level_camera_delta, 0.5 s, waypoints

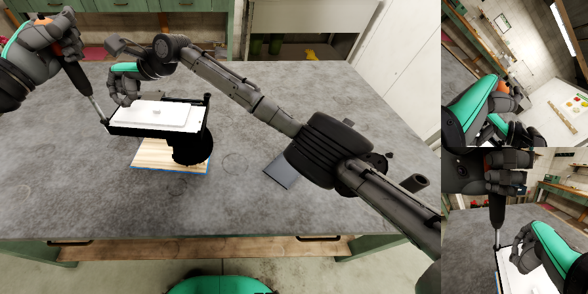R -262 296 389, -45 85 -27, -72 -17 68, 0, tips 17 41 106, 19 52 107, 7 45 64, -10 42 57, -22 41 52. L -239 117 383, 88 -11 47, 48 12 -87, 0, tips 36 -64 103, 20 -37 69, 6 -35 69, -10 -33 63, -22 -33 59. Base. Camera 529, 0 77 64, 100 0 0

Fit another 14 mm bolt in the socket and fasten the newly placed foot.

R500500500t501504498i501497498m500500500r500500500l500500500 L499506500500500500500t499499499i501491485m500491491r500487492l500493492 B500500500
